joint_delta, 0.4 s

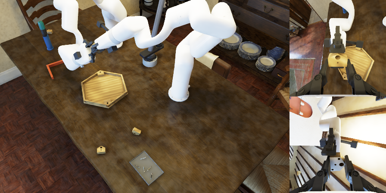R joints 13 32 2 125 102 133 91, 392 -9 327, -30 65 70, -20 -76 62, 32. L joints 49 -34 -10 147 30 28 -78, 384 30 340, 30 -65 -70, -93 -5 -35, 40. Camera 828 887 1084, -42 -48 -77, -75 66 0

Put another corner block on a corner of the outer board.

R500504502497500504503517 L500500500500500499500489
